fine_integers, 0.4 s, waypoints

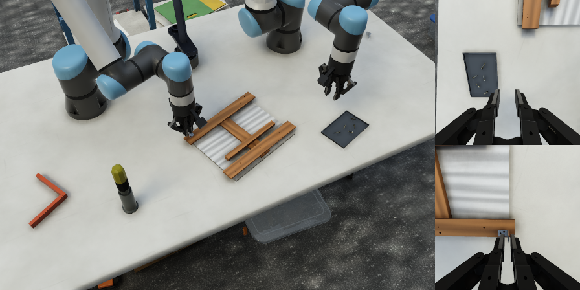R 378 -148 64, -2 5 -100, 31 -95 -5, 10. L 493 330 132, 1 0 -100, -95 -30 -1, 27. Camera 1210 -422 1073, -56 26 -78, 43 90 -1
37760,-14843,6353,-30562,-4801,142,1000,49295,32978,13165,-25288,18526,-41,2668

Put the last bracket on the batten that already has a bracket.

38349,-9751,11227,-29050,-5140,1173,2249,44535,39375,13255,-25427,18355,-51,3168
